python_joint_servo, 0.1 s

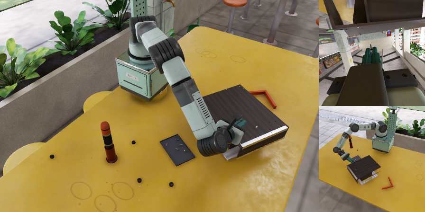R joints 42 72 19 62 44 87 47, 551 -154 201, 13 94 -31, -99 13 -2, 6. Camera 673 -879 911, -42 60 -68, 82 57 0
arm.servo_j([0.732, 1.263, 0.335, 1.086, 0.773, 1.511, 0.815])
arm.gripper.move(0.006)

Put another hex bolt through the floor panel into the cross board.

arm.servo_j([0.760, 1.316, 0.377, 1.111, 0.856, 1.460, 0.786])
arm.gripper.move(0.000)
